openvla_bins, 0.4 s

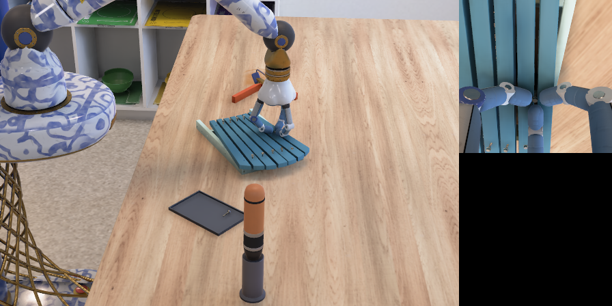R 114 -50 1894, 0 87 48, 100 -2 4, 11, tips 0 -13 132, 12 7 133, -12 7 132. Base. Camera 903, 0 -88 -48

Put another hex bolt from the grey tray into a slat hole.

128 128 128 128 129 129 11 128 130 128 126 126 128 131 127 128 128 128 128
